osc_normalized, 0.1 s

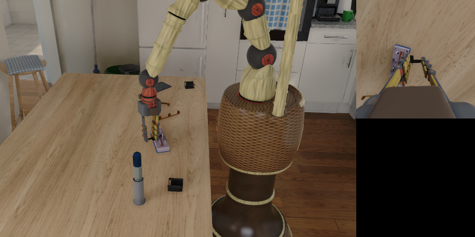R 511 157 86, 0 1 -100, 81 58 0, 32. Base. Camera 330 1503 944, 4 -87 -49, -100 -5 1

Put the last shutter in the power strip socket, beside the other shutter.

[-0.011, -0.118, 0.012, -0.004, 0.001, -0.072, 0.60, 0.000, 0.000, 0.000]
